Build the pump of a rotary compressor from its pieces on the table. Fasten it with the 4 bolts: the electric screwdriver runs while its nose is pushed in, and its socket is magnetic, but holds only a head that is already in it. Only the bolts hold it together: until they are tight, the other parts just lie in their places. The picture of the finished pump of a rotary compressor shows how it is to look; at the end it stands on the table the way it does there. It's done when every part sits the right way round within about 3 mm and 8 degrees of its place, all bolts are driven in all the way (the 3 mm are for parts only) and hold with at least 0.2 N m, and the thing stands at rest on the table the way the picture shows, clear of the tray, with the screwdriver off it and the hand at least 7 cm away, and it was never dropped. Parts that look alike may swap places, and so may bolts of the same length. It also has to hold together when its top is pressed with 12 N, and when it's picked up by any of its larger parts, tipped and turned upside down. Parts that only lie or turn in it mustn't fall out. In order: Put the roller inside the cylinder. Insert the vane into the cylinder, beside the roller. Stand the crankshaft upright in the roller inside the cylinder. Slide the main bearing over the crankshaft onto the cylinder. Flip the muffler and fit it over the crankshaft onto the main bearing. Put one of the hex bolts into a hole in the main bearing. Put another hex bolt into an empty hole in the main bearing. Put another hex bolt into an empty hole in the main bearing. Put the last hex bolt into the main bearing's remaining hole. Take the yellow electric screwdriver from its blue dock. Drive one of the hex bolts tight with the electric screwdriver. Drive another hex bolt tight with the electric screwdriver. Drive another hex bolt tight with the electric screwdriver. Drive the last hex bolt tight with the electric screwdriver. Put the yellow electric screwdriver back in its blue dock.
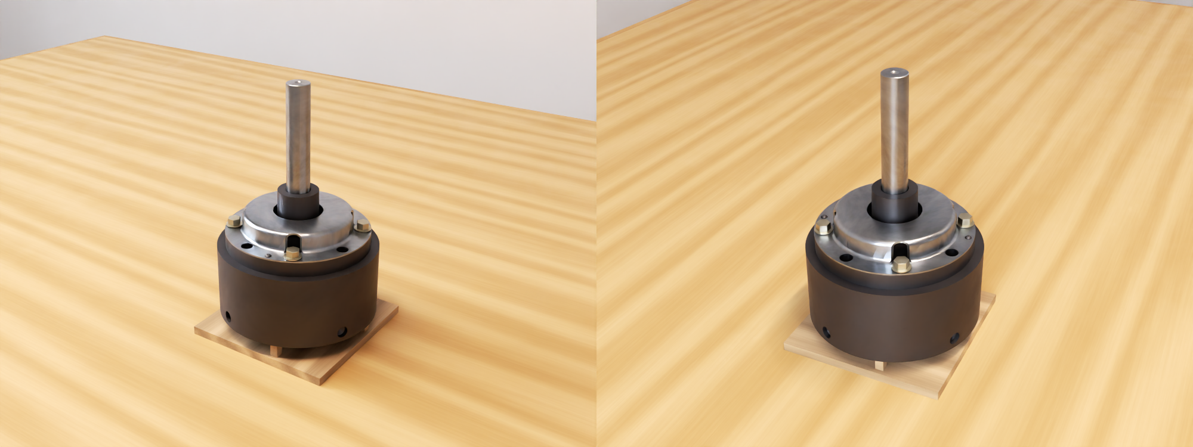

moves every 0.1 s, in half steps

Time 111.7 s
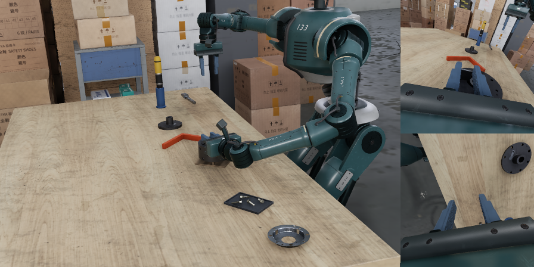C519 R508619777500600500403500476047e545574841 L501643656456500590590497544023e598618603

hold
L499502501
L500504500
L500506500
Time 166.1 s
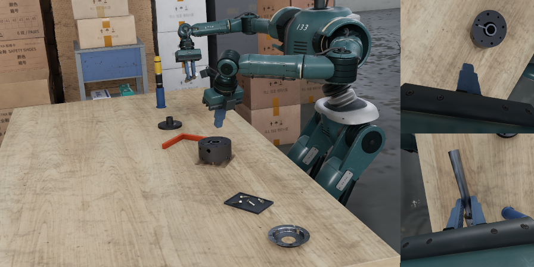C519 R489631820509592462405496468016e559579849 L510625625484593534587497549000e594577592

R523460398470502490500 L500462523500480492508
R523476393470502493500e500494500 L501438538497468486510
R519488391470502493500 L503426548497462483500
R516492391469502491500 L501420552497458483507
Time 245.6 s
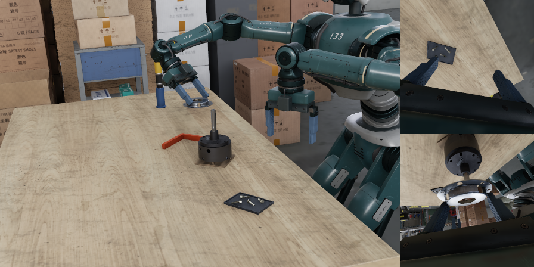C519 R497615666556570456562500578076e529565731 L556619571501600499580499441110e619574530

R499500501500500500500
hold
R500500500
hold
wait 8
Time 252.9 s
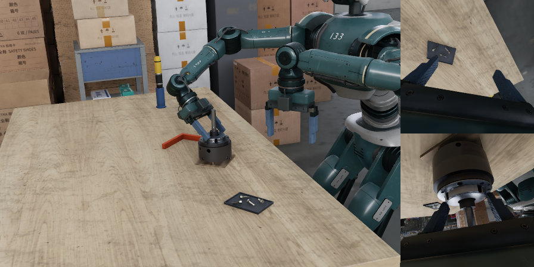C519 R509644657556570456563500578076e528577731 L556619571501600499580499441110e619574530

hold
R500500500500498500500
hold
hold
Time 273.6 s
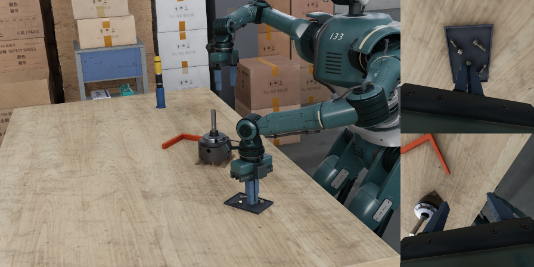C519 R522617709501600493565505576072e559557778 L530664571501600502582499557004e596589538

R492476407477512494491 L496474521507506499500
R492482398475512494500e463478457 L491472542514512500500
R493492397475514494491 L490474564524516502500
R495494398475514494500 L487472583533522502500
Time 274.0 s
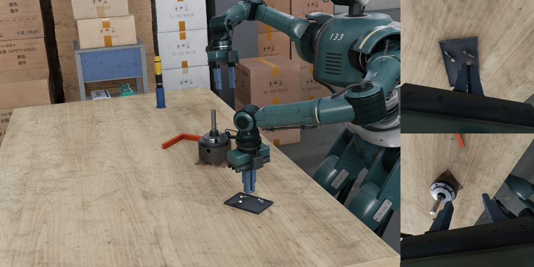C519 R521613688504597476573514567054e551553769 L528658579501599512586493550004e594588539

R493496397473512493491 L484470598538526504500
R492498398473512493500 L483470605540526506500
R493502400475512491491 L483470605541526507500
R493516405475512491500e466508455 L481468603541526510500
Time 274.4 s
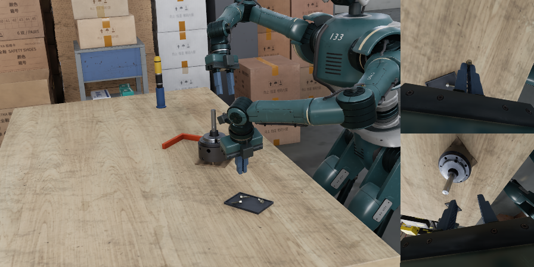C519 R519613666507590458579521557037e543553759 L525651601502592539595485529004e589592543

R492534412475512491492 L478464603541524513500
R492550418475512491500 L477462605542524514500
R495558426476512490495 L477464602541522516500e472526531
R495558441479510493500 L481468592538520516500
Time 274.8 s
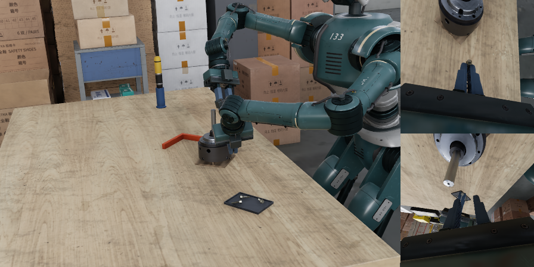C519 R518622648509581442585524546024e536559750 L520644623503576564599490507004e583597548

R495552455483508494500 L486472579534516514500
R497540472490504496500 L490478561525512511500
R499526487496502499500 L491486542517506509500
R501514496 L497492523508504506500
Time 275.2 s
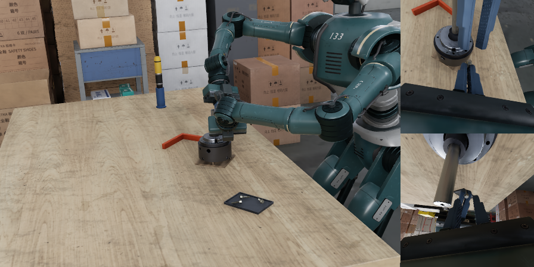C519 R518631641509576435588524541024e533566746 L517639637504563578600498497004e580602554

L500496508
hold
hold
R499500501
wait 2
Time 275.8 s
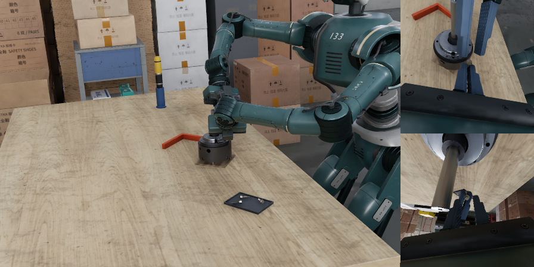C519 R518631641509576435588525541024e533566746 L517638638504562578600499496004e580603554

hold
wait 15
R500504497
R501506496500500500492
R500508494
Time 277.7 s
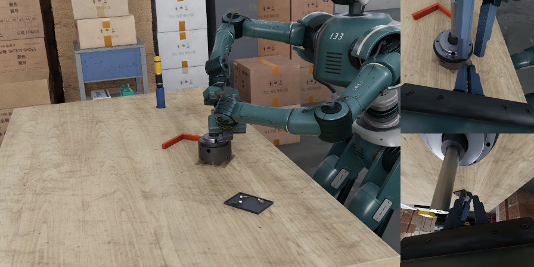C519 R518632641509576435588525541018e532566745 L517638638504562578600499496004e580603554

R500508494500500500492
R497510494
R497508494
R499506496
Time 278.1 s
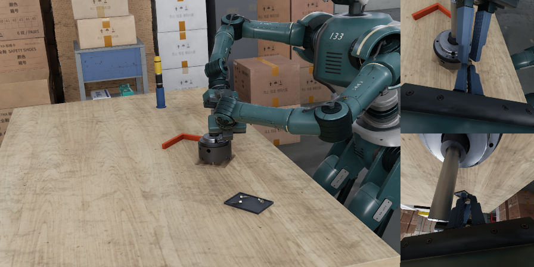C519 R517634640509576435588525541015e532567744 L517638638504562578600499496004e580603554

hold
R500502500
R500500500500500500486
hold
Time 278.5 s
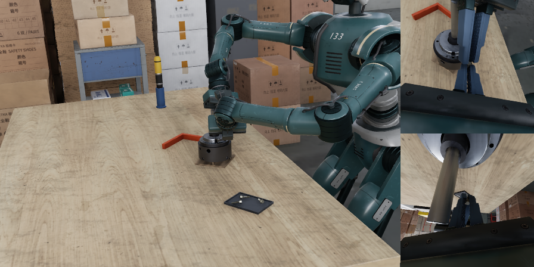C519 R517634640509576435588525541008e532568743 L517638638504562578600499496004e580603554

hold
hold
hold
hold
hold
hold
hold
hold
hold
R500500500
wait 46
L500500500500500500514
L500500500500500500510
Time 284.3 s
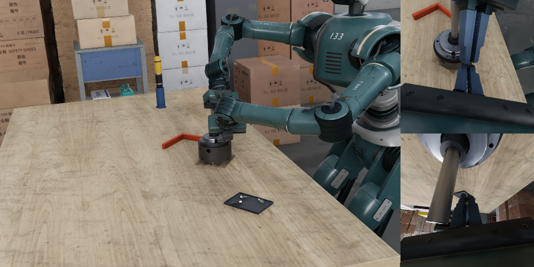C519 R517634640509576435588525541008e532567743 L517638638504562578600499496006e580603554

hold
hold
hold
R500498500 L499500499
R500496503 L499498496
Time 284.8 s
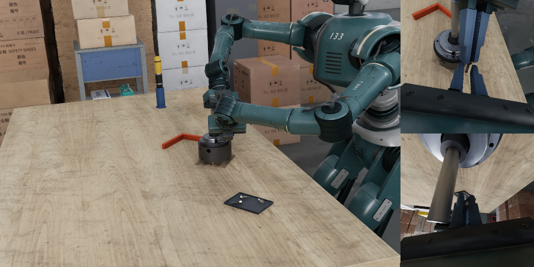C519 R517634640509576435588525541008e532567743 L517638638504562578600499496014e580603554

R500490508 L499494493
R501484510 L500490489
R501474513 L500490480497496494500
R501466516503500500500 L503494472493490487504
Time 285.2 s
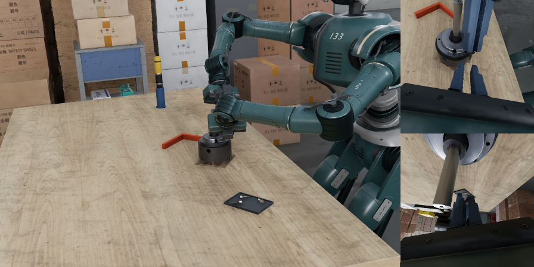C519 R518630642509576435588525541008e533566746 L517636635504563578600497498014e580601553

R500450520506500500500 L506506460486482480500
R498434521510500499500 L510518451477472472500
R497418520514500497500 L512526441472462463500
R496412518518500499500 L510532436468454459500
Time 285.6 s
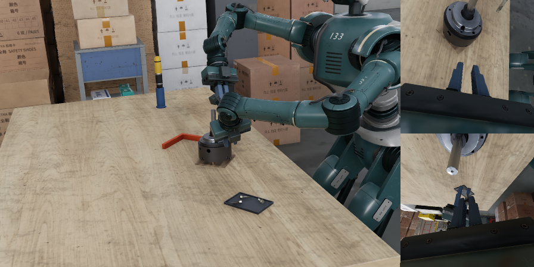C519 R517615646509581442588521543008e535558748 L519641623503575566594476523018e583597549

R493416524520500500500 L510534434465448459500
R486424534518502499500 L512534432465444462500
R477448548518502499500 L513534434465442464500
R471474556520500500500 L512534435465440470500
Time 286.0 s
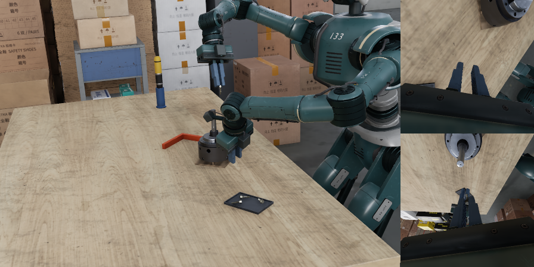C519 R514601655509588454589514544008e539549748 L522648609502589546567465566018e585591545

R471512556521500499500 L510534434465438473500e507472490
R474544548518502499500 L512532432466436477504
R479574538518502499500 L512532432465434481500
R487590530520500500500 L513534434465434484500
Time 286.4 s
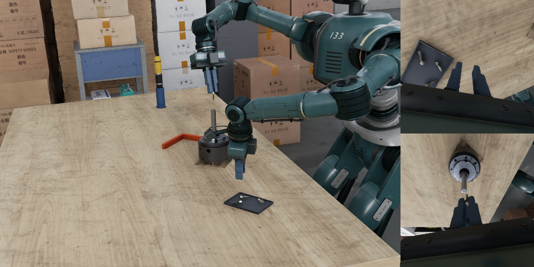C519 R508612665510594467589507545008e538550749 L524655594500598522522478595022e587586543

R491598520520500500500 L512530438468438490500
R491594514520502500500 L512526443472444494500
R494584511517502500500 L510518456477456497500
R496570510511500500500 L507512470486472500500
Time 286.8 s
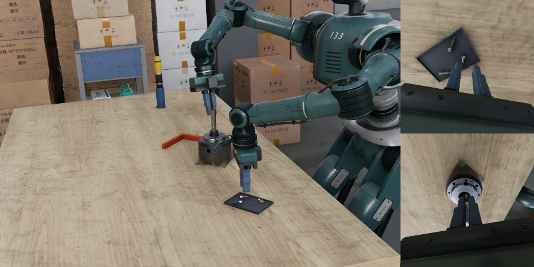C519 R507631668510597479589501545008e534555744 L527660583499600504485496599022e588585543

R497550508507500501500 L504506484492484500503
R497532506e497504492
R500514503 L500500500500500500496
hold
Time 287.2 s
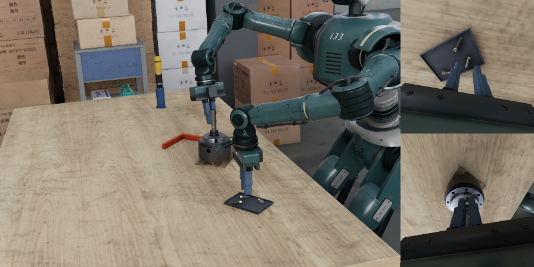C519 R507637669509598481589500545008e533557742 L527661582499600501481499598020e588586542

R500500500
hold
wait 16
R500504503
R500508503
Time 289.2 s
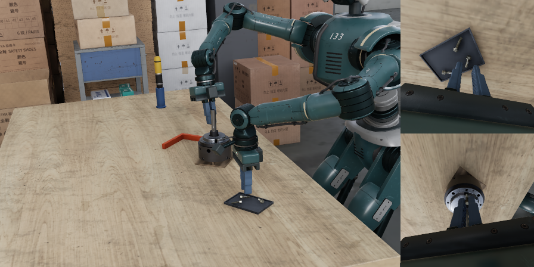C519 R507637669509598481589500545008e533557742 L527661582499600501481498598020e588586542

R500510503
R499510501
R499510501
R499510501
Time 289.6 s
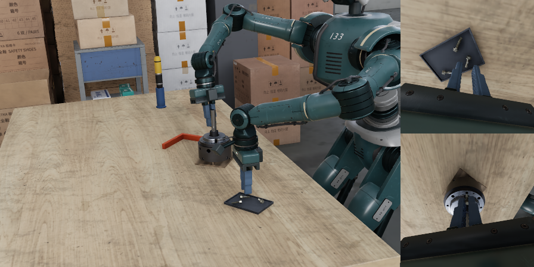C519 R506639669509598481589500545008e533558742 L527661582499600501481498598020e588586542

R500510500
R500508500
R501508501
R500508500
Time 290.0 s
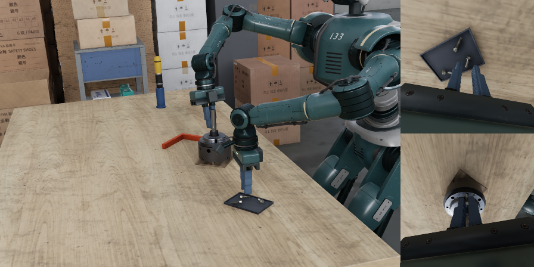C519 R506641669509598481589501545008e533559742 L527661582499600501481498598020e588586542

R500512500
R500516500
R500500500
hold
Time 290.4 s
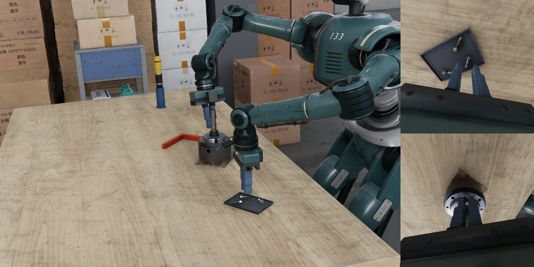C519 R506641669509598481589500545008e533559742 L527661582499600501481498598020e588586542

hold
hold
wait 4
R501500501
hold
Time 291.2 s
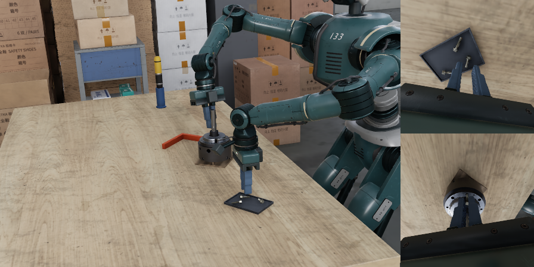C519 R507641669509598481589500545008e533559742 L527661582499600501481498598020e588586542

R500500503
hold
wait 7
R500502500
R500504500
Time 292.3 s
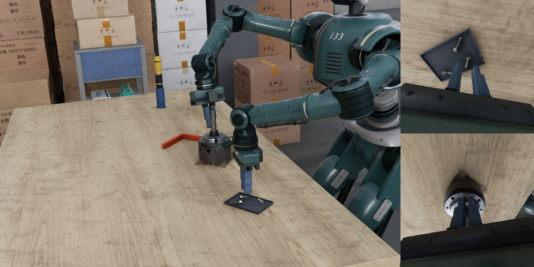C519 R506641670509598481589500545008e533559742 L527661582499600501481498598020e588586542

R500504500
R500504500
R500504500
R500504500
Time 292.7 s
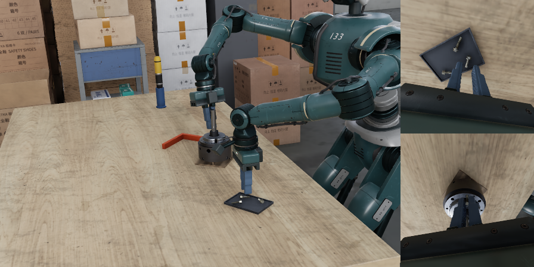C519 R506642670509598481589500545008e533559742 L527661582499600501481498598020e588586542

hold
R500502500
R500504500
hold
